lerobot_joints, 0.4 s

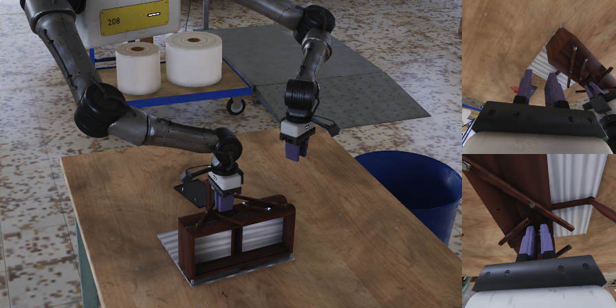R joints 58 6 -98 72 61 -70 -6, 468 37 181, 0 0 -100, -98 18 0, 10. L joints 57 47 -81 98 65 -78 -112, 490 257 278, 0 0 -100, 28 -96 0, 26. Torso joints 583. Base. Camera 1778 -906 1174, -71 52 -46, 58 81 2
{"right_j1.pos": 57.7, "right_j2.pos": 6.4, "right_j3.pos": -98.4, "right_j4.pos": 72.5, "right_j5.pos": 61.3, "right_j6.pos": -70.3, "right_j7.pos": -6.2, "right_grip.pos": 10, "left_j1.pos": 56.6, "left_j2.pos": 47.2, "left_j3.pos": -80.9, "left_j4.pos": 98.5, "left_j5.pos": 65.3, "left_j6.pos": -77.9, "left_j7.pos": -112.0, "left_grip.pos": 28, "t1.pos": 582.8, "forward.pos": 0.0, "left.pos": 0.0, "turn_left.pos": 0.0}

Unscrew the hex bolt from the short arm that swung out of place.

{"right_j1.pos": 52.1, "right_j2.pos": 6.6, "right_j3.pos": -89.6, "right_j4.pos": 72.2, "right_j5.pos": 54.4, "right_j6.pos": -75.6, "right_j7.pos": 45.9, "right_grip.pos": 11, "left_j1.pos": 56.5, "left_j2.pos": 47.2, "left_j3.pos": -81.0, "left_j4.pos": 98.4, "left_j5.pos": 65.2, "left_j6.pos": -77.8, "left_j7.pos": -112.0, "left_grip.pos": 28, "t1.pos": 583.9, "forward.pos": 0.1, "left.pos": 0.2, "turn_left.pos": 0.0}
